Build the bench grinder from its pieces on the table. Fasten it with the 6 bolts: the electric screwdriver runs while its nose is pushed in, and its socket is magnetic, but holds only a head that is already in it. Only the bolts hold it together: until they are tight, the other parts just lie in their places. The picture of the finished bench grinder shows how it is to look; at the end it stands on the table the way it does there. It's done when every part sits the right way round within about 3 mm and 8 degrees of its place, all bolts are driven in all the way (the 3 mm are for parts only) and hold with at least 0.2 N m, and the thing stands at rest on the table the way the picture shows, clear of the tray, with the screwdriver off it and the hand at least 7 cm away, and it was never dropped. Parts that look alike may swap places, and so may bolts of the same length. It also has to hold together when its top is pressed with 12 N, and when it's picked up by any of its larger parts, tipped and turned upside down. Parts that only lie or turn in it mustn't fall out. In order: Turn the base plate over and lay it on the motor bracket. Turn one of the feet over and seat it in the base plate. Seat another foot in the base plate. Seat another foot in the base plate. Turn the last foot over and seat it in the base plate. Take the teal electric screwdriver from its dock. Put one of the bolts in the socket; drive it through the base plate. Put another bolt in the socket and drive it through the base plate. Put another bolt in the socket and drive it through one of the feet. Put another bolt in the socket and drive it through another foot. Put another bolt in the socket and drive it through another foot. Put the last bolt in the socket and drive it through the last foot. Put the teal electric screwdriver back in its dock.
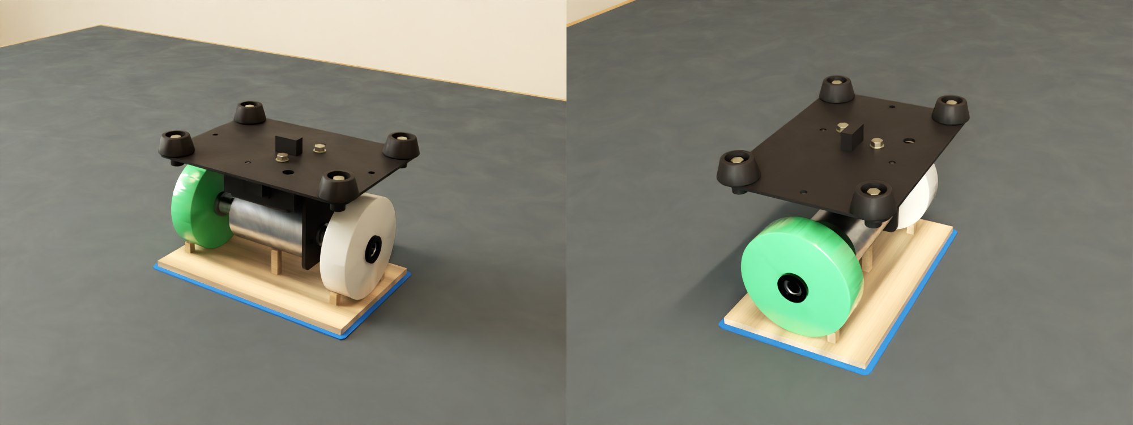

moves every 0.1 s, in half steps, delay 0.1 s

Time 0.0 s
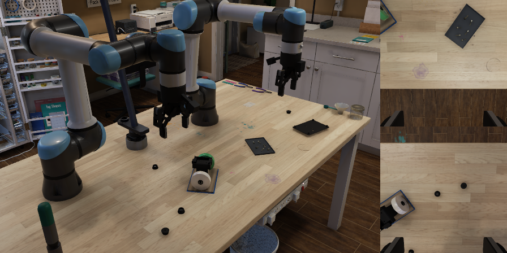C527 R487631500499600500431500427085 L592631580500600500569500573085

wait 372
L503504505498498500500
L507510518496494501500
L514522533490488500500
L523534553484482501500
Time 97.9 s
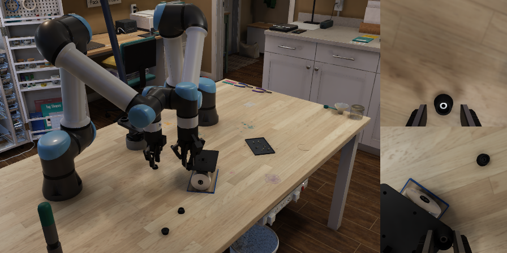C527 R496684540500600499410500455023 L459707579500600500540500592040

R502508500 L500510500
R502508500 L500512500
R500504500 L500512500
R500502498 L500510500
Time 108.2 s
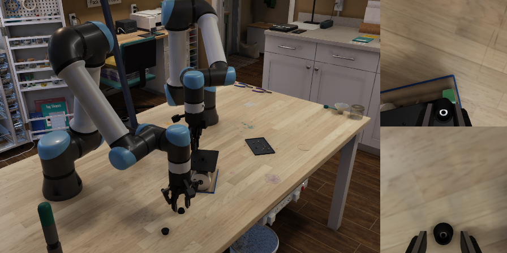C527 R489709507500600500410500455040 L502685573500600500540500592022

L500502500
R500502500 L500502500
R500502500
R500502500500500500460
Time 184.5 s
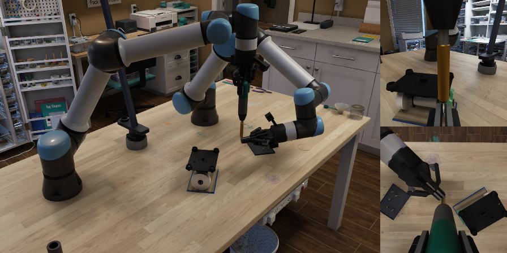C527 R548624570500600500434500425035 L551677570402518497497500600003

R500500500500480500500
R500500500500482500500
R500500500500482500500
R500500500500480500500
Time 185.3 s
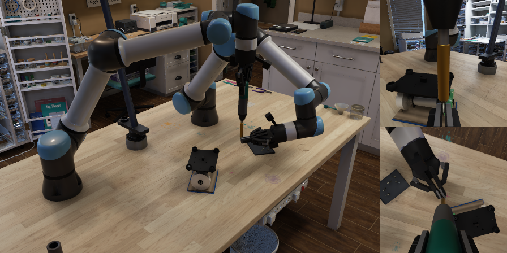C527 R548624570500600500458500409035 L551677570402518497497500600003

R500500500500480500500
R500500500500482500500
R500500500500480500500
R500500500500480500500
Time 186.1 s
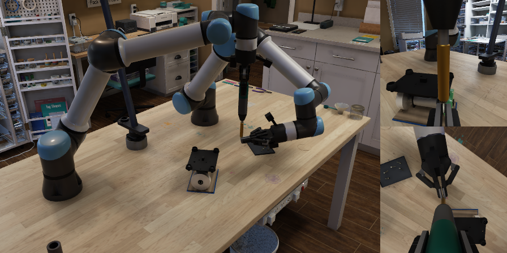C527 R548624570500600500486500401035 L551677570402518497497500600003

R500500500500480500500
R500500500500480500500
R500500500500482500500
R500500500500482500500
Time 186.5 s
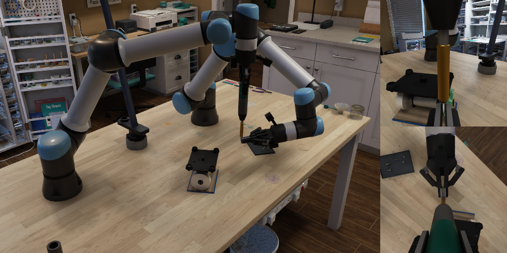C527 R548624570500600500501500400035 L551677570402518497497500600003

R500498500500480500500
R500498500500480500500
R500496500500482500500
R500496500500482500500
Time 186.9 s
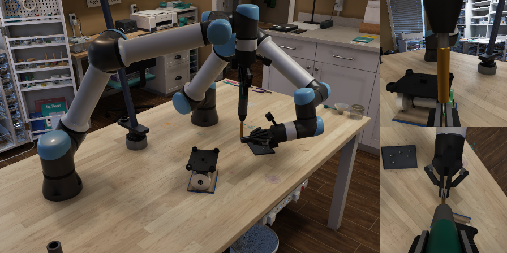C527 R548625570500600500515500401035 L551677570402518497497500600003

R500496500500480500500
R500496500500480500500
R500496500500484500500
R500498500500500500500
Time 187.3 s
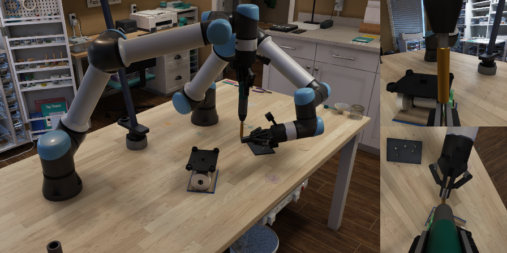C527 R548625570500600500530500404035 L551677570402518497497500600002

R500498500500514500500
R498498500500520500500
R498498500500518500500
R500498500500510500500
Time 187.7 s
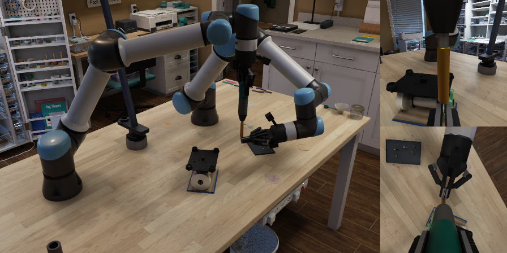C527 R548625570500600500524500403035 L551677570402518497497500600002

R500498500500504500500
hold
hold
hold
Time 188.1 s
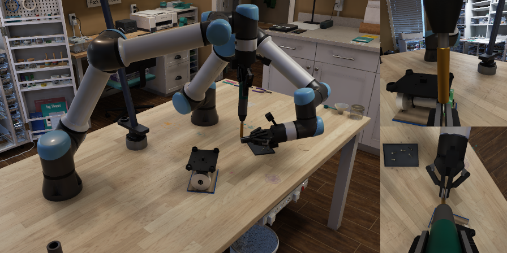C527 R548625570500600500519500402035 L551677570402518497497500600002

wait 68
L500502500500500500514
L500502500500500500507
hold
hold
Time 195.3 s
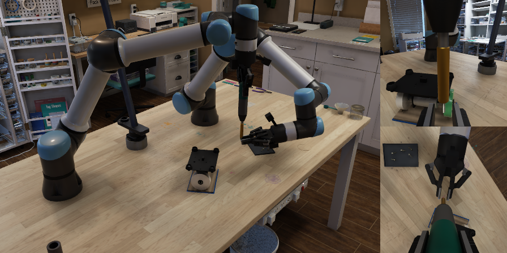C527 R548625570500600500519500402035 L551677570402518497497500600012

R500496500 L502498500
R496486499 L516496501
R491476496 L532494504498502500500
R468480486 L543498510492508497500
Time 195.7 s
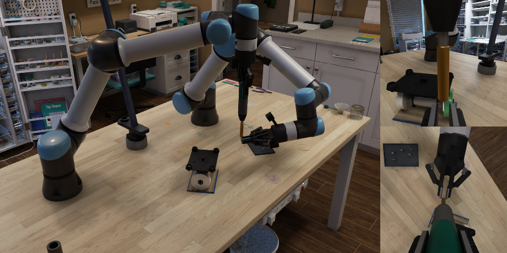C527 R548624569500600500519500402035 L553677570402518497497500600013

R441494477 L542502514487516494500
R422506472 L529508517481524491500
R414510469 L515512521477528490500
R408510467 L508514524477528490500
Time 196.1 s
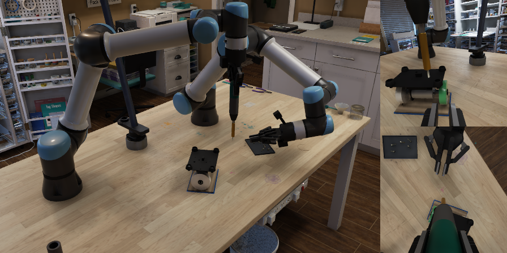C527 R537623565500600500519500402035 L561677573403522505507509599013

R406510469 L508516524477528490500
R408510467 L508514522476530488500
R412512468 L508514522476530488500
R431522476 L508514522478528488500
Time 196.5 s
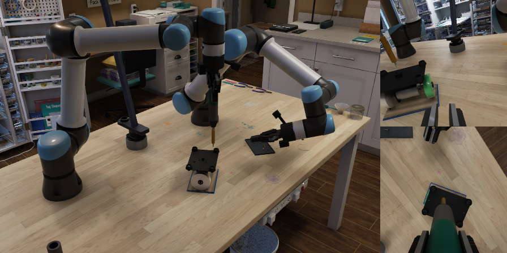C527 R517626558501600501519500402035 L563680578408532520529525592013

R450536483 L510514522478528488500
R475536490 L510514522478528488500
R492526497 L508514522478530488500
R500512500 L508514522478530488500
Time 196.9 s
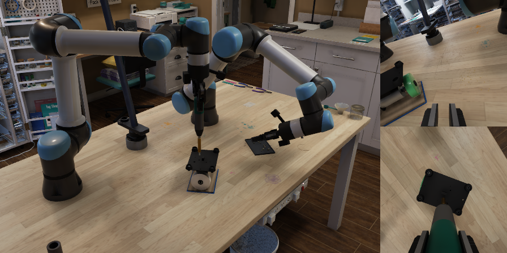C527 R506633554500600500519500402035 L565683583416544532549536579013

L508512522478528488500
R500498500 L508512522476528488500
L511514520476528488500
L511514520476528488500
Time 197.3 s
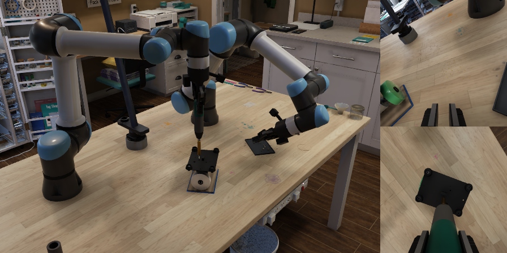C527 R506635554500600500519500402035 L567686587428557540568543560013

L509514520478528488500
L509512520478528486500
L509514520478528486500
L509512520476528488500
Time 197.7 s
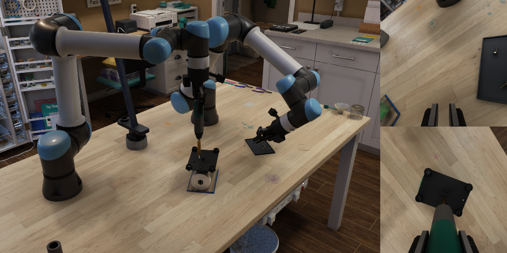C527 R506635554500600500519500402035 L569689592442570543581545536013

L509514520476528488500
L511514520476528488500
L511514520476528488500
L511512520478528488500
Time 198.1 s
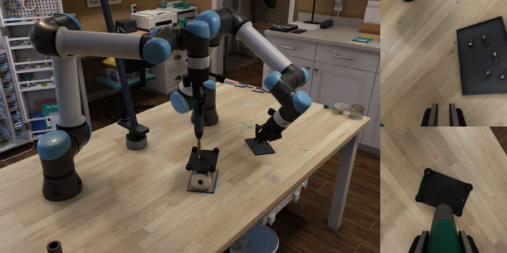C527 R506635554500600500519500402035 L571693596457581540590542510013

L509512520478528488500
L509512520476528488500
L509512520476528488500
L509512520476528488500
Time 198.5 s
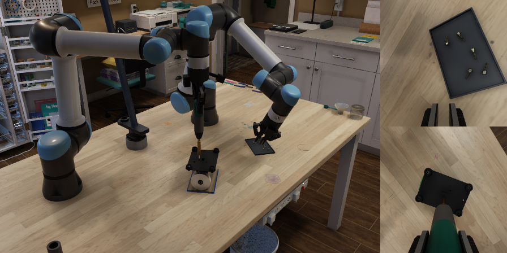C527 R506635554500600500519500402035 L573695601472591532593534484013

L511514520476528488500
L511514518478528488500
L509512520478528488500
L509512520476528488500
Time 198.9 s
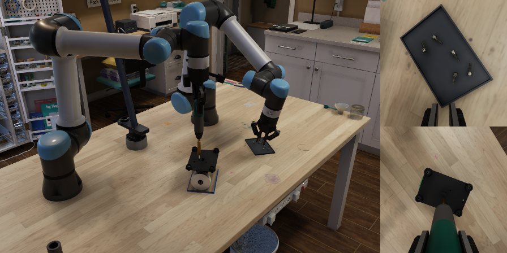C527 R506635554500600500519500402035 L575699605486597520589522460013

L509514520476526488500
L507518518478524488500
L507524516482522489500
L505530509489514494500
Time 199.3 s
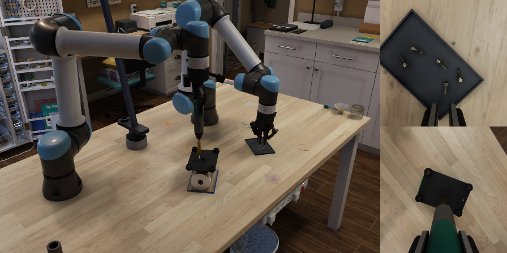C527 R506635554500600500519500402035 L577702609497600505580505440013

L502532502
L500520500
hold
L500500500
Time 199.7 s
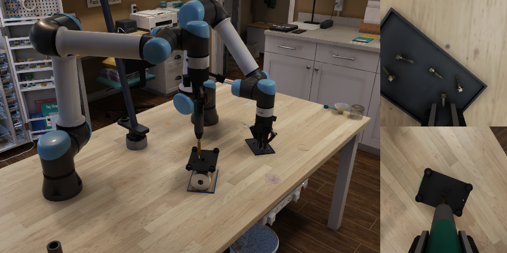C527 R506635554500600500519500402035 L578707610500600500576500435013

hold
hold
hold
hold
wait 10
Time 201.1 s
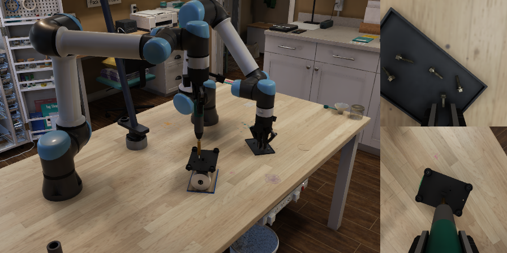C527 R506635554500600500519500402035 L578707610500600500576500436013

hold
hold
hold
hold
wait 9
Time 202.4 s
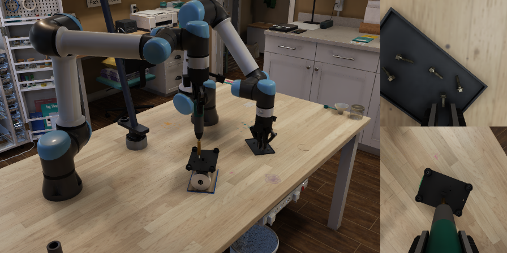C527 R506635554500600500519500402035 L578707610500600500576500436013

hold
hold
hold
hold
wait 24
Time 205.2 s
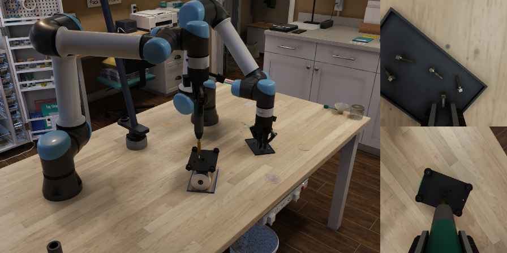C527 R506635554500600500519500402035 L578707610500600500576500436013

hold
hold
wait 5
L500502500
R500502500 L500506500
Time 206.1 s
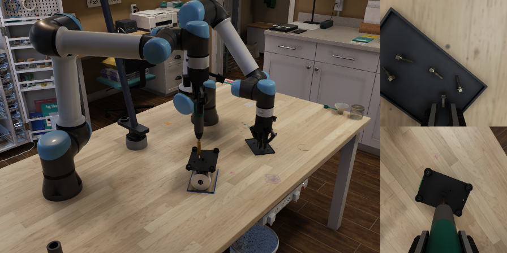C527 R506635554500600500519500402035 L578707610500600500576500436013

R500504500 L500510500
R500506500 L500510500
R500504500 L500510500
R500502500 L498508500
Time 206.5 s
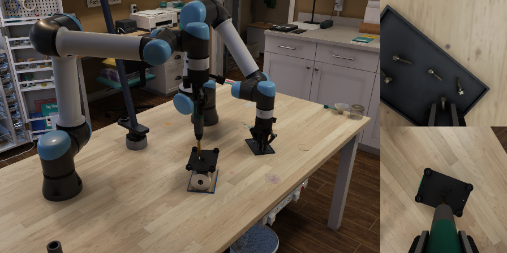C527 R506637554500600500519500402035 L578710610500600500576500436013

R500500500 L498506500
R500500500
R500500500
hold
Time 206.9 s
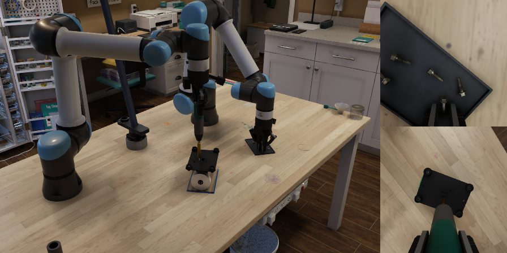C527 R506637554500600500519500402035 L578710610500600500576500436013

hold
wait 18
L500500500500500500487
hold
hold
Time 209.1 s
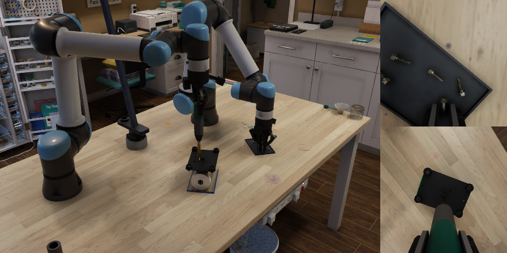C527 R506637554500600500519500402035 L578710610500600500576500436003

hold
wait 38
R500498500 L500496500
R500502500 L502482500
R500506500 L498464498502498500500
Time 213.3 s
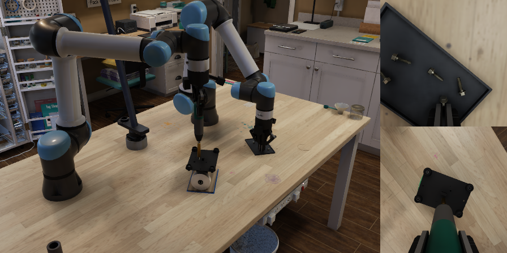C527 R506637554500600500519500402035 L578710610500600500576500436003

R500508500 L492446490508494501500
R500508500 L483440481514488500500
R500506500 L477454471522482502500
R500504500 L471470466526478503500
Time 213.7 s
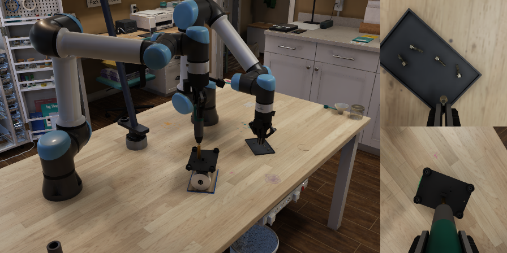C527 R506640554500600500519500402035 L575698606499600509582506443003

R500508500 L470478462528476503500
R500510500 L470478462528478503500
L470480462530478505500
R500506500 L468480462530476505500
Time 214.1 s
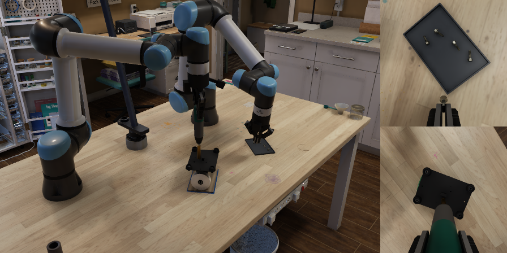C527 R506640554500600500519500402035 L569693599495596527589516457003

L468480462528476503500
R500508500 L470480462528476503500
L470480462528476505500
L469480460530476505500
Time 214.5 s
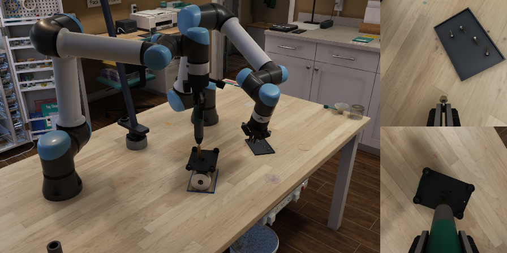C527 R506641554500600500519500402035 L562689591487589544594525478003

L469480460530476503500
L468480462528476503500
R500508500 L468480462528476505500
L469480460530476505500
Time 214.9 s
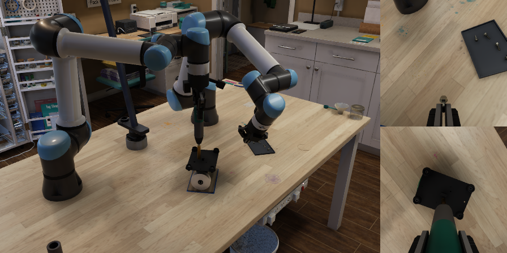C527 R506641554500600500519500402035 L555684583477578558596528500003

L470480460530474505500
L470480460528474505500
L469480460528476505500
L469480460530476503500
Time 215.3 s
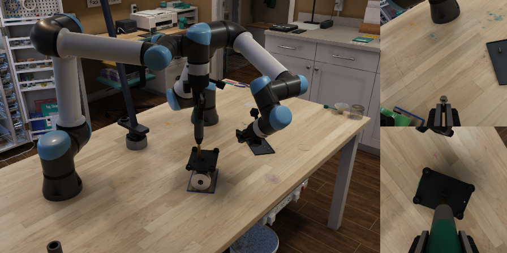C527 R506641554500600500519500402035 L549679574464564567593528523003

R500508500 L469480460530474503500
L469480460530474505500
L469480460530476505500
L469480460530476505500
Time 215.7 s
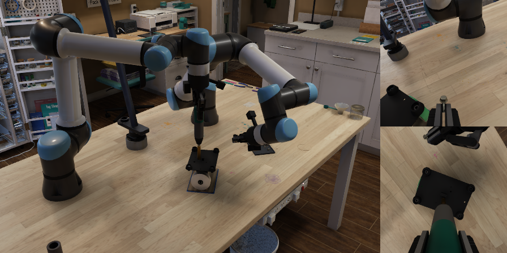C527 R506641554500600500519500402035 L542674565451549572587522544003

R500508500 L469478460530474505500
L470478460528474505500
L469478458530474505500
R498508500 L470480460528476505500
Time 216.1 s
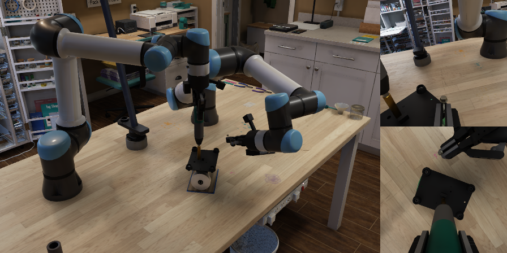C527 R506641554500600500519500402035 L535669557437533570577513562003

L472484463526476505500
L476484465524478504500
R500508500 L482490474518484503500
L488494486509490504500
